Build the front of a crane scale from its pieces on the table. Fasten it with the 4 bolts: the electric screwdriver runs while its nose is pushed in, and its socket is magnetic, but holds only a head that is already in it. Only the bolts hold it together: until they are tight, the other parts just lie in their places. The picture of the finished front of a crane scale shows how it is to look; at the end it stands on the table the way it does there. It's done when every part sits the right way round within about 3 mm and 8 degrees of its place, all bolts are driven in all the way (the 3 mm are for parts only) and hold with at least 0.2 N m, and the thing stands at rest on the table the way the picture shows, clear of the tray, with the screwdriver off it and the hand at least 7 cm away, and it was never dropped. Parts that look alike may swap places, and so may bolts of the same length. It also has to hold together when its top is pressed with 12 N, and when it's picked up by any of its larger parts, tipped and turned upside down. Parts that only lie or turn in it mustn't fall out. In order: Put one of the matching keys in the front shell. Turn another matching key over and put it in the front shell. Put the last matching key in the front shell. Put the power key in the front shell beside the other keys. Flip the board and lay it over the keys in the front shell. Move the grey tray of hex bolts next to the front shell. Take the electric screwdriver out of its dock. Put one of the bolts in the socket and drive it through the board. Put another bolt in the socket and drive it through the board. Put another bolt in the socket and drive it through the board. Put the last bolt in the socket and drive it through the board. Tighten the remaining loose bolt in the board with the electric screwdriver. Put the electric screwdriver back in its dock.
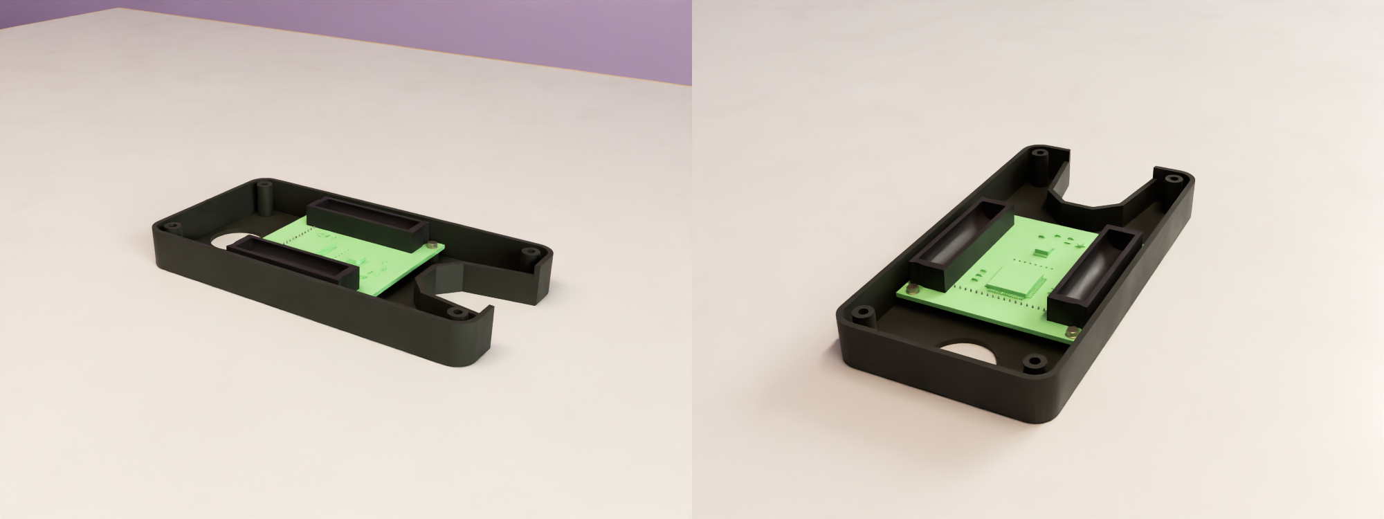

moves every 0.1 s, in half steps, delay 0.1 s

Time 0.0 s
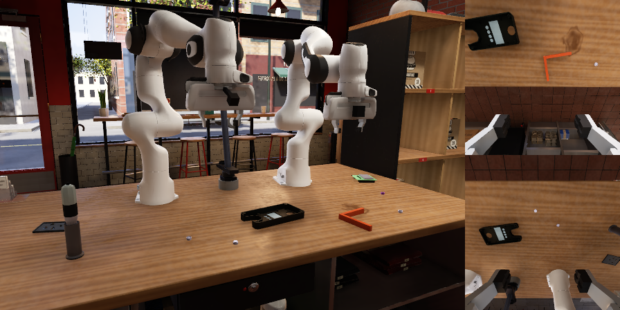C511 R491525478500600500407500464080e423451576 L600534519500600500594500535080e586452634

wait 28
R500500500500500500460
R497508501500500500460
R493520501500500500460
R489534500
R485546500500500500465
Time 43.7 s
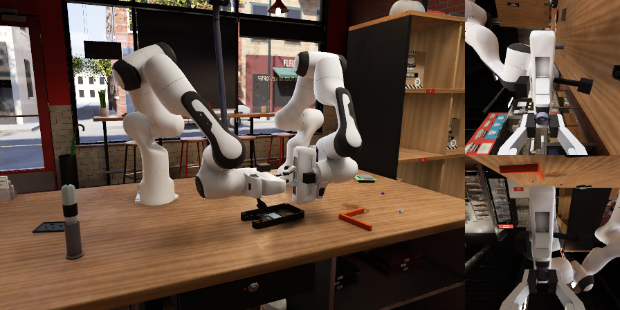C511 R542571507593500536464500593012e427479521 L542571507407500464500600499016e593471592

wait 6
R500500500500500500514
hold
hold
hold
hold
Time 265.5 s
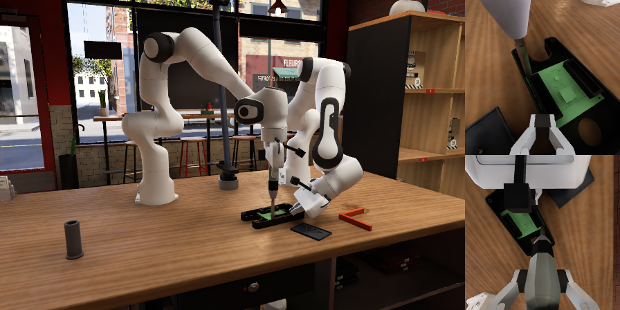C511 R535570513501600500502500400033e442459557 L552607520418558499499500600000e596479585

R500506500
hold
R500502500
R500498500
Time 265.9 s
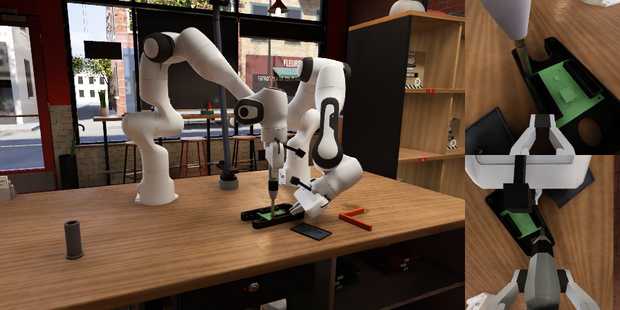C511 R535571513501600500502500400033e442459556 L552607520418558499499500600000e596479585

R500496500
R500494500
R500490500
R500486500
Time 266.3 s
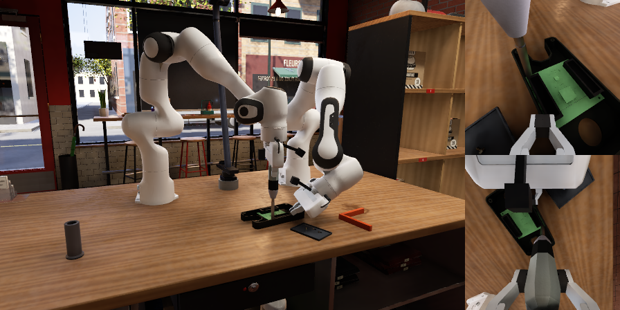C511 R535570513501600500501500400033e442459557 L552607520418558499499500600000e596479585

R500482500
R500480500
R501476498
R501472498
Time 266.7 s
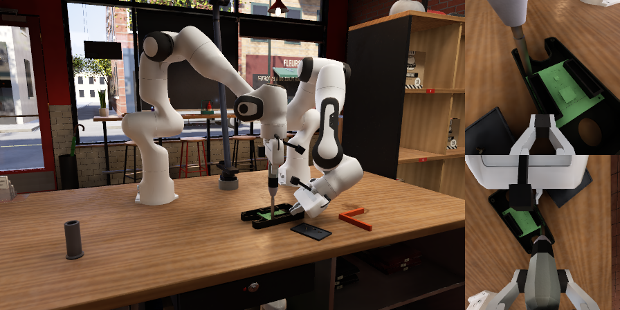C511 R534567513501600500502500400033e441458559 L552607520418558499499500600000e596479585

R500470500
R502472501
R503480499
R500492500
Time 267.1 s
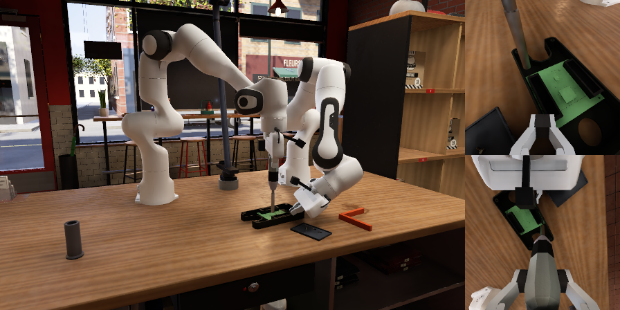C511 R535562513501600500501500400033e440457562 L552607520418558499499500600000e596479585

hold
hold
R500498500e508498512
hold
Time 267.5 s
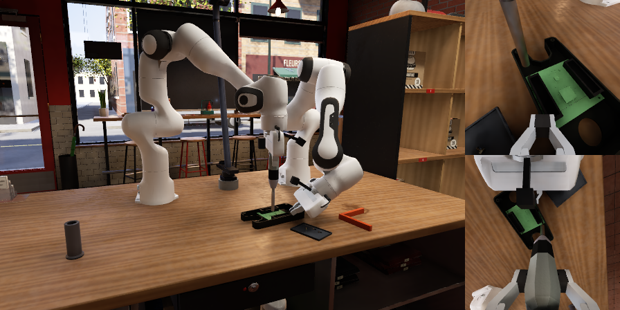C511 R535561513501600500501500400033e440456562 L552607520418558499499500600000e596479585

hold
hold
hold
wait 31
R500490500 L501500503
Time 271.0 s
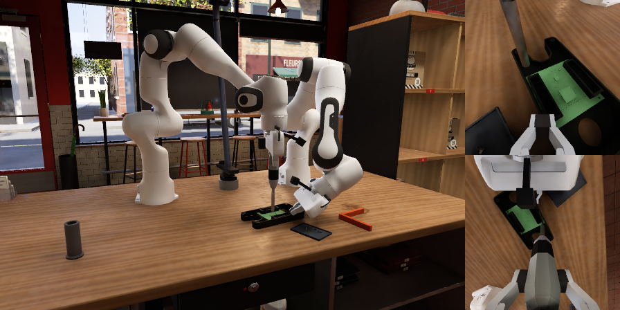C511 R535561513501600500501500400033e440456563 L552607520418558499499500600000e596479585

R500478500 L506490502
R496462494 L510472502
R487454490 L515454500499502497500
R469452471 L519446491487510490500
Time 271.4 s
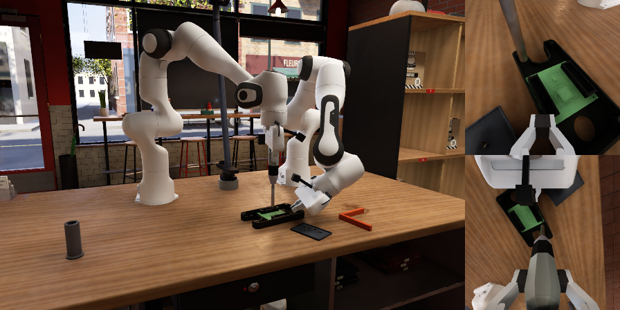C511 R534556513501600500502500400034e439456565 L554604520419558499499500600000e596477587

R451456453 L521446481473522482514
R435466438 L517466470462534473510
R430476435 L509494465457540469500
R428482434 L501514463456546466500
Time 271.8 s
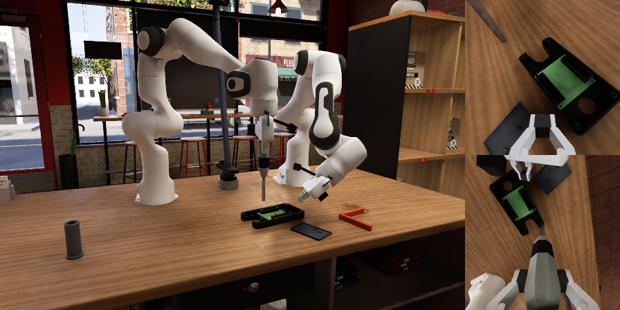C511 R523548502501600500502500400033e434453570 L558595516428569499518520596006e593470594

R430482435 L501518463458548465500
R432480436 L501518463461550464500
R432480436 L501518463466552463500
R432478436 L501518461467554464500
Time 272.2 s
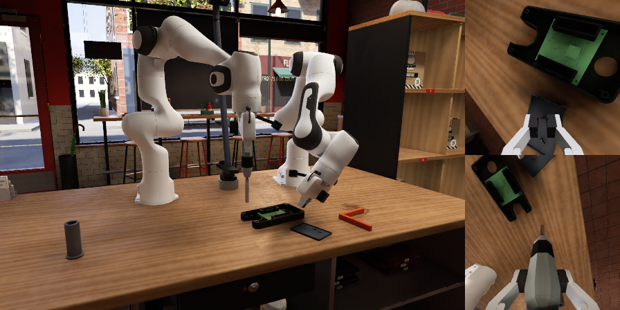C511 R508544489501600500502500400033e431453571 L558598508447585499557536574010e589472592

R432478436499500502500 L503520462472556464500
R434478437 L503520462476558464500
R434480437 L503520462478558465500
R437482438 L503518462482558466500
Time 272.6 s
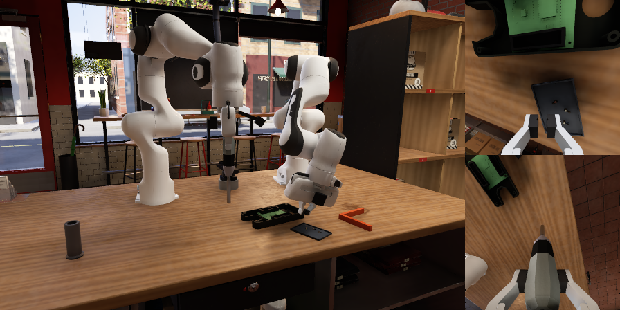C511 R494540476500600500502500400033e428452569 L559602500470595499589528535010e583475588

R441482444 L502518466486556466500
R451484453 L502514470490548472500
R463486465 L501512478494536478500
R473490476 L502508486496526483500
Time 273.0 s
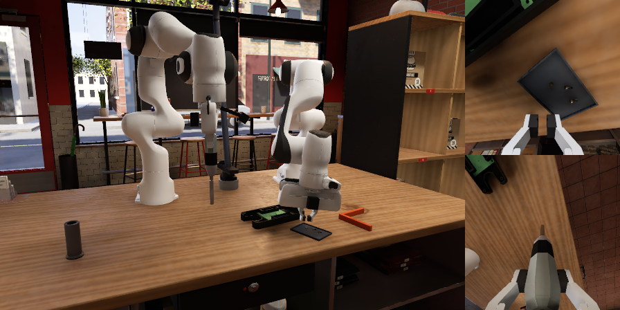C511 R483537464501600500502500400033e427453566 L560605493491600498600509497010e577480584

R481492483 L498506490497520488500
R491494490 L501504492497514492500
R497498497498500499500 L500504496501510494500
hold
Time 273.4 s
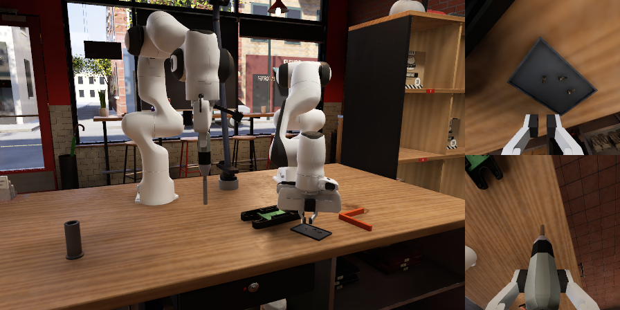C511 R479536461500600500502500400033e426453565 L560606491498600497599501483010e574482583

hold
R500496500 L503500499
hold
hold
hold
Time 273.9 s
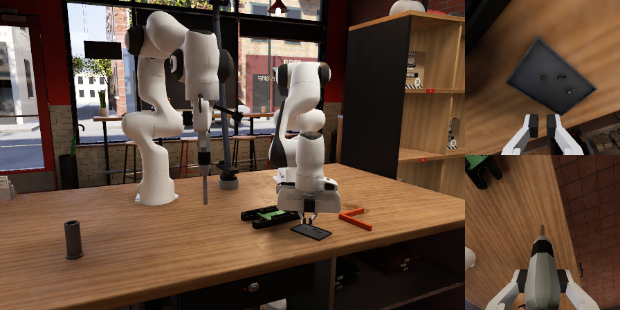C511 R479536461501600499502499400033e426453565 L560606491500600498598500482010e574482583

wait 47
L501502503500502500500
L501506507
L503510514498504499500
L503514519497504501500
L504518521499504502500
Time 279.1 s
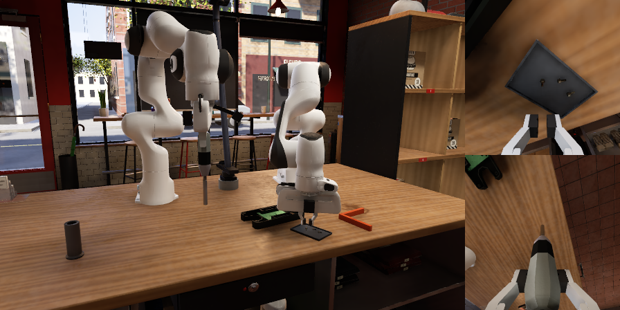C511 R479536461501600499502499400033e426453565 L561607492500600497598500480010e574482583

L504520521500504500500
L501520518500504500500
L502518512
L503516503
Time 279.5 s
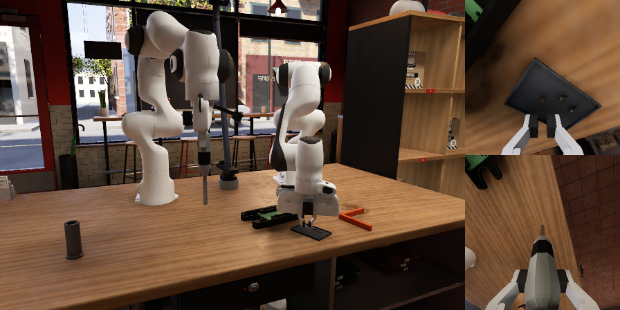C511 R479536461501600499502499400033e426453565 L561611497499600496597500477010e574482583

L500510500
L500508500
L500506500
L500508500
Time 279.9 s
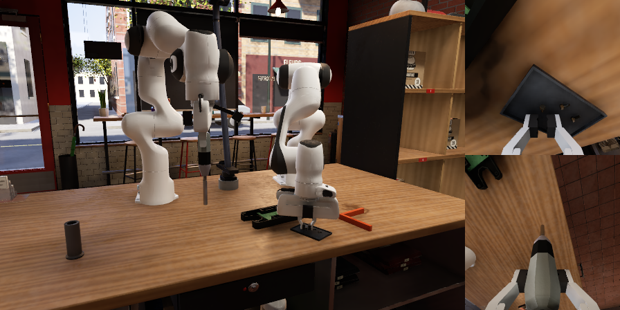C511 R479536461501600499502499400033e426453565 L561614497499600496597500477010e574483582

L500506500
L500504500
hold
hold
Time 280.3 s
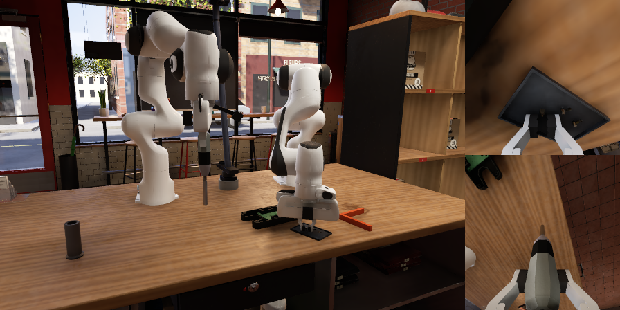C511 R479536461501600499502499400033e426453565 L562615497499600497597500477010e574484581

hold
hold
L500500500500500500496e512500498
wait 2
L497500501500502500497
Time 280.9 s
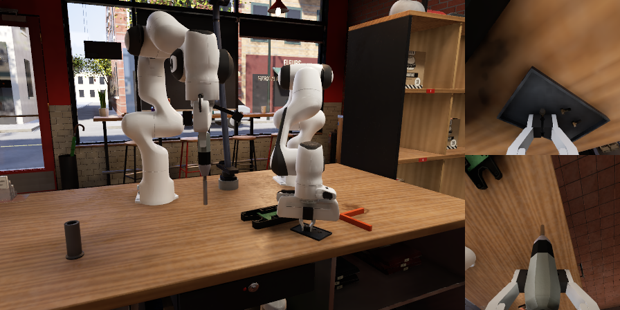C511 R479536461501600499502499400033e426453565 L561615497499600497597500477003e576484581

L500500500
L500500500500500500500
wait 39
L500494500
L500482500
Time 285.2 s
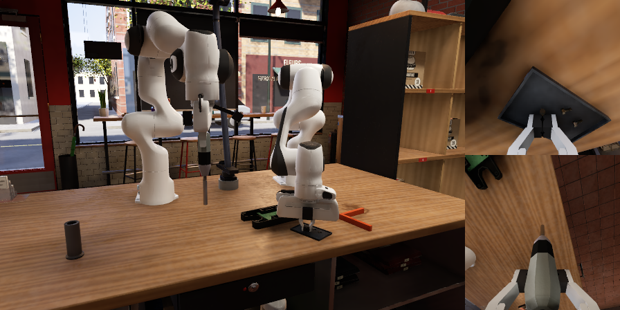C511 R479536461501600499502499400033e426453565 L561615497499600497597500477002e576484581

R506498502500502500500 L500464500
R516496509500508500500 L500450500501496503500
R529494514500514500500 L498442499502484512500
R540494519499520502500 L494446499505464528500
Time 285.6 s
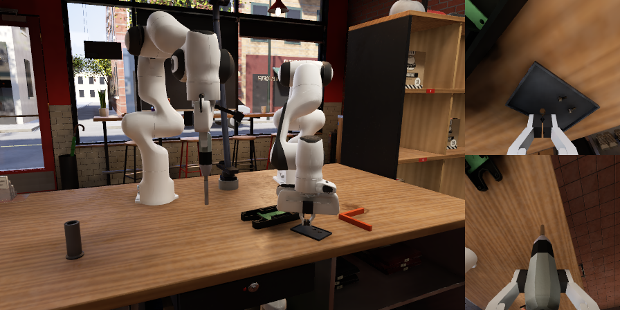C511 R480536462501600500499500400033e427453565 L561608497498600496597501478002e576480584

R553496525500526500500 L489458500509448541500
R570496534500534500500 L489474500513440547500
R581494539500540500500 L487486499519440547500
R586494543502540501500 L489490500523442547500
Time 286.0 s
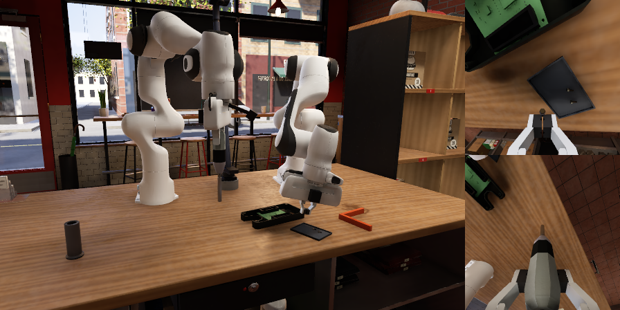C511 R491535467500600499479499402034e428453565 L559599497475597497596526512002e584476587

R584496543501540498500 L487490501527444549500
R587498546501542498500 L487488501533446549500
R587500546500542500500 L487488499538450549500
R588498544500542500500 L487488499540452548500
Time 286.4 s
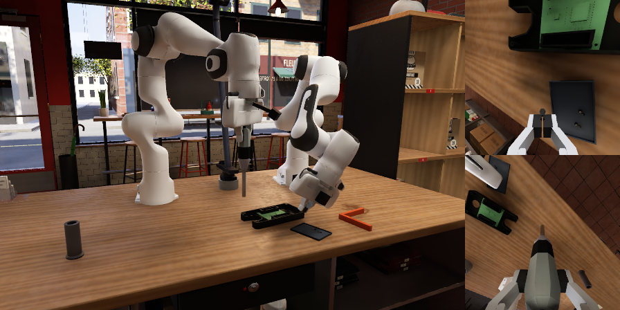C511 R509535477500600499450499414034e432454564 L556597497445583497569547555002e593477586

R584498543500542500500 L487488499545456548500
R584500543501542498500 L489486500549460549500
R585502541501542498500 L492486499551464548500
R589500542501540498500 L492486499550468545500
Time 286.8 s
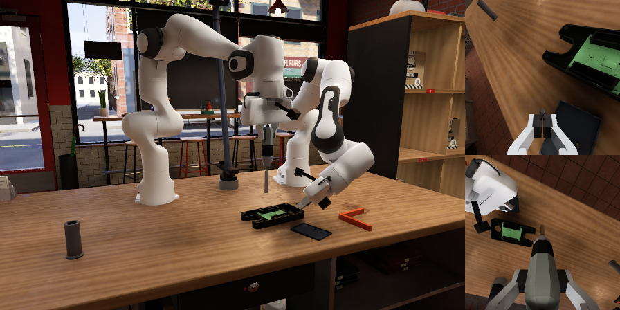C511 R527535486500600499425499434034e437456561 L554594497421561498530541586002e600481584

R580502541500536500500 L492488499545476541500
R562510533500526500500 L496492500536484533500
R543518523501516498500 L497496501528490525500
R529518514 L496496500521492518500
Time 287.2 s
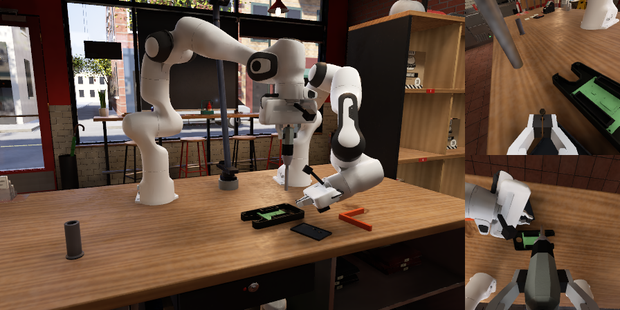C511 R544536494499600499410499456033e444460557 L552591497407537499504514599002e607487582

R519516510500502500500 L498496499514494513500
R512514507 L498498499511496509500
R508510506 L500500500508498506500
R503506503
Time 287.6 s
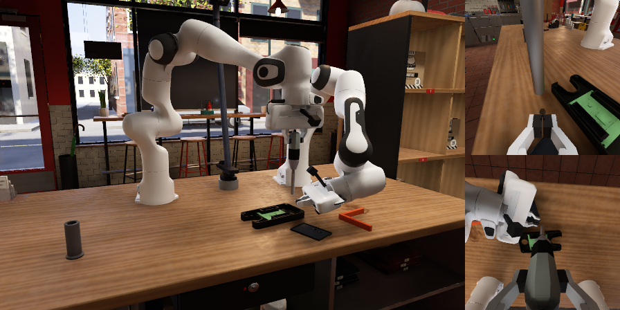C511 R548540496499600500409499459033e447461555 L552591497404528498499502600002e609490580

R501502503 L500498500
R502500501
hold
hold
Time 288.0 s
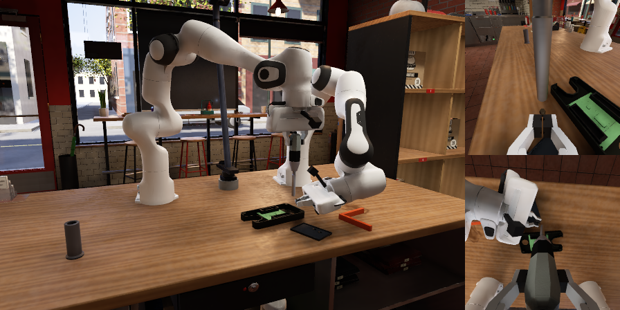C511 R549541497500600499409499459033e448462555 L552590497404527498498500600002e609490580

hold
hold
R498498499500502500500
hold
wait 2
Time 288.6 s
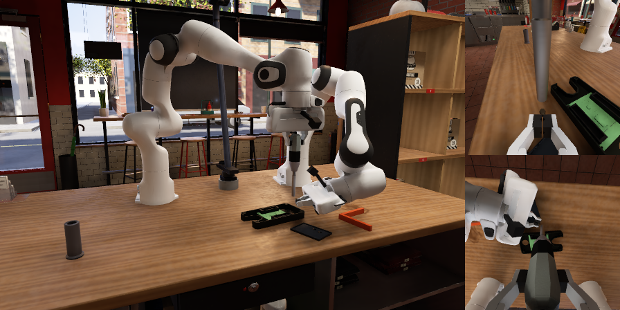C511 R549542497500600499409499460033e448462555 L552590497404527498498501600002e609490580

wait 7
R502498501
R508500501
R514502502
R513504501
R509504499
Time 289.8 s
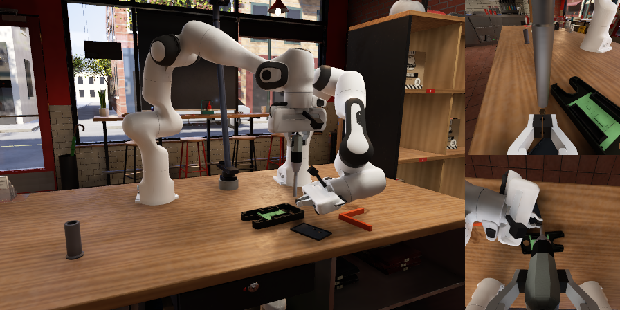C511 R551542497499600499409499460033e449462554 L552590497404527498498501600002e609490580

R504506500
R502504501
R500504500
hold
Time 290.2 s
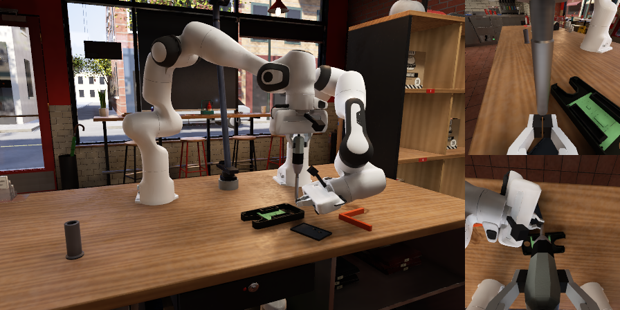C511 R552544497500600499409499460033e450463553 L552590497404527498498501600002e609490580

R500502500
hold
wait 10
R500498500501494498500
R500498500501486498500
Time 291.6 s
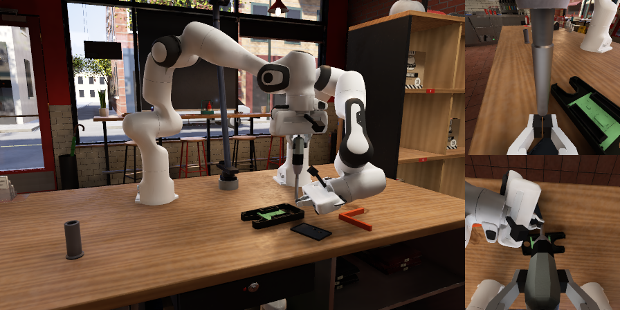C511 R552544497499600500409499459033e450463553 L552590497404527498498501600002e609490580

R502498501500472500500
R501498503498456499500
R500498500501446498500
R498498499501444498500
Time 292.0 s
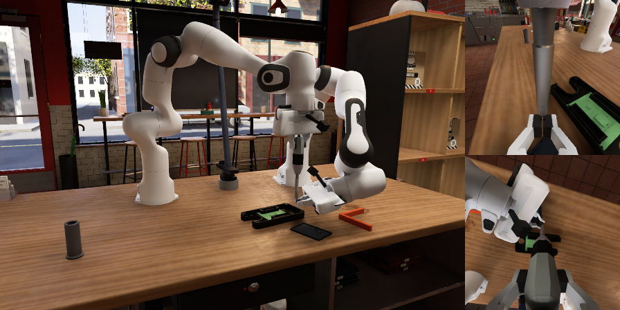C511 R552544497499600499422499437034e450463553 L552590497404527498498501600002e609490580

R500500500501442498500
R499498502500442500500
R500498500501444498500
R500498500500444500500
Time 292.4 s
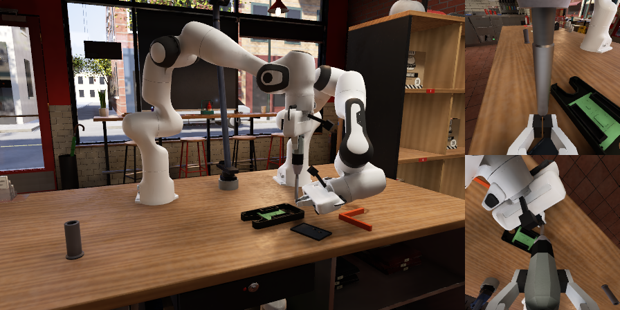C511 R551544497500600499456499410034e449463552 L552590497404527498498501600002e609490580

R500500500500444500500
R500500500503444499500
R500500500503460499500
R502500501500486500500
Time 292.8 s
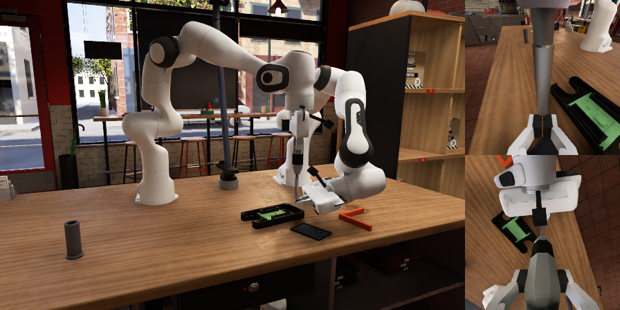C511 R551544497500600499496499400034e448463551 L552590497404527498498501600002e609490580

R502500501500506500500
R500500500501514498500
R500500500503514499500
R499500502501514498500
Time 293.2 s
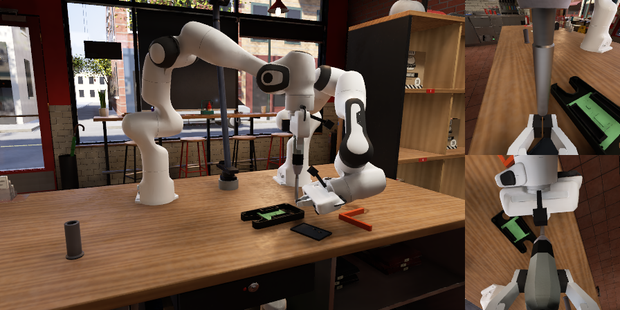C511 R552544497500600499492499400033e448463551 L552591497404527498498500600002e609490580

R501500503501510498500
R500500500503506499500
hold
hold
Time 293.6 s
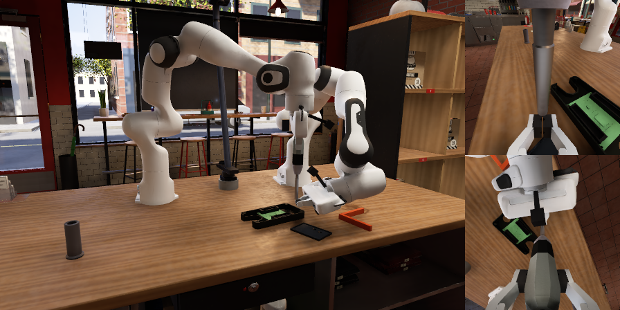C511 R552544497500600499486499401033e448463552 L552591497404527498498501600002e609490580

hold
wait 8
R500500500501508498500
R500500500501520498500
R502500501503536499500
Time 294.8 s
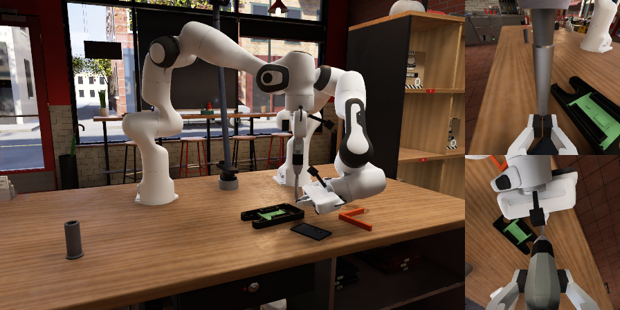C511 R551544497500600499482499402033e448463552 L552591497404527498498501600002e609490580

R502500501502548501500
R502498501500554500500
R502498501501556498500
R500498500501558498500
